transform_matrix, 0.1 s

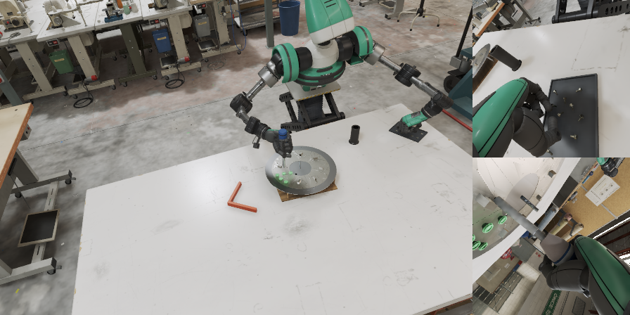R 624 -410 178, 99 -9 -8, 8 99 -14, 0, tips 35 64 103, 20 36 70, 5 35 71, -9 31 66, -21 29 64. L 527 244 10, 1 0 -100, 50 87 0, 2, tips 18 -35 107, 18 -60 108, 6 -43 74, -10 -40 66, -21 -39 59. Base. Camera 1562 -770 1064, -75 12 -66, 26 96 -13
right matrix: -0.087 0.080 0.993 0.624 -0.132 0.987 -0.091 -0.410 -0.987 -0.139 -0.075 0.178; gripper: 0.000; thumb: 0.035 0.064 0.103; index: 0.020 0.036 0.070; middle: 0.005 0.035 0.071; ring: -0.009 0.031 0.066; little: -0.021 0.029 0.064
left matrix: -0.867 0.499 0.005 0.527 0.499 0.867 -0.003 0.244 -0.006 0.000 -1.000 0.010; gripper: 0.002; thumb: 0.018 -0.035 0.107; index: 0.018 -0.060 0.108; middle: 0.006 -0.043 0.074; ring: -0.010 -0.040 0.066; little: -0.021 -0.039 0.059
base: 0.000 0.000 0.000

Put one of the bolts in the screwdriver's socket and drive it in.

right matrix: -0.091 0.079 0.993 0.625 -0.187 0.978 -0.095 -0.403 -0.978 -0.194 -0.074 0.177; thumb: 0.034 0.066 0.102; index: 0.021 0.045 0.057; middle: 0.005 0.043 0.056; ring: -0.010 0.040 0.051; little: -0.022 0.039 0.048
left middle: 0.006 -0.043 0.075
